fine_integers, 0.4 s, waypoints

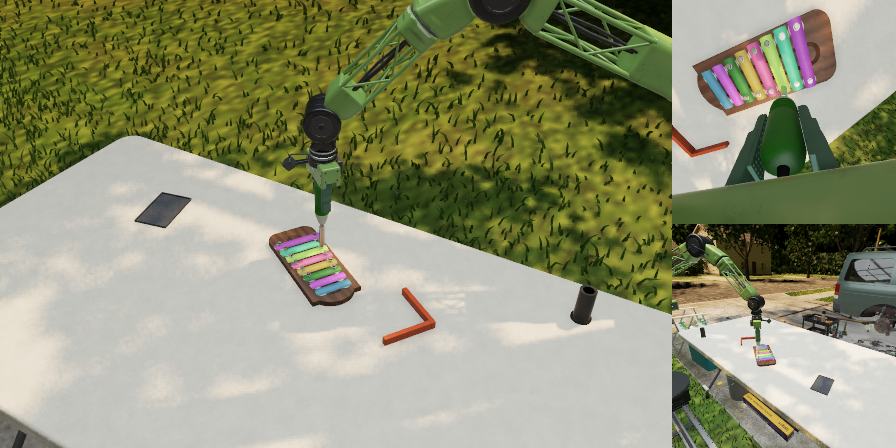R 1032 84 150, 0 0 -100, 49 -87 0, 36. Base. Camera 812 1473 1123, 11 -80 -59, -99 -14 1
103221,8365,15045,-30342,-8014,-86,3594,0,0,0

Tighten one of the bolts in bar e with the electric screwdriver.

103342,8510,14929,-31161,-3466,94,2030,-2,-1,0
